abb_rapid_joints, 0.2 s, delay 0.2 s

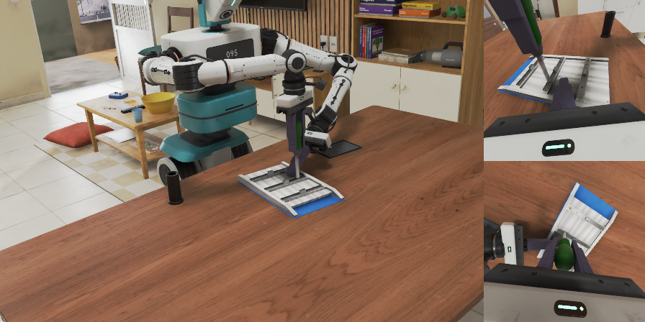R joints 96 17 -92 84 -84 90 -125, 487 -43 135, 1 0 -100, 21 -98 0, 35. L joints 64 44 -96 104 111 -15 129, 443 -33 29, 19 -87 -46, -98 -21 -1, 0. Torso joints 291. Base. Camera 1553 -1097 722, -73 57 -39, 64 77 -7
T_ROB_R: MoveAbsJ [96.5,16.9,-92.1,84.2,-84.1,90.2,-124.9], vmax, fine, tool0;
T_ROB_R: g_MoveTo 34.6;
T_ROB_L: MoveAbsJ [63.9,43.7,-96.2,104.4,111.2,-14.7,128.6], vmax, fine, tool0;
T_ROB_L: g_MoveTo 0.0;
Set_torso [291.4];
Set_base [0.0,0.0,0.0];

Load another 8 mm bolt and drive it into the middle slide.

T_ROB_R: MoveAbsJ [96.4,17.3,-92.2,85.0,-84.4,89.8,-124.5], vmax, fine, tool0;
T_ROB_R: g_MoveTo 0.0;
T_ROB_L: MoveAbsJ [64.4,43.6,-97.0,104.3,110.7,-14.6,129.4], vmax, fine, tool0;
Set_base [-0.1,0.0,0.0];
